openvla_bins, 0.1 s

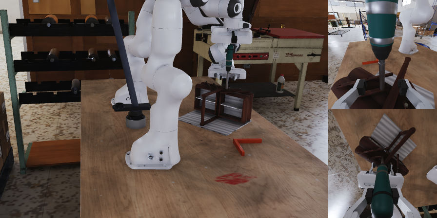R 330 -295 1712, -3 94 34, -100 -4 3, 30. L 329 -162 1788, -13 46 -88, -99 -7 11, 56. Camera 674, 3 -94 -34

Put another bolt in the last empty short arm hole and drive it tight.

128 128 128 128 128 128 1 129 125 133 128 128 128 177
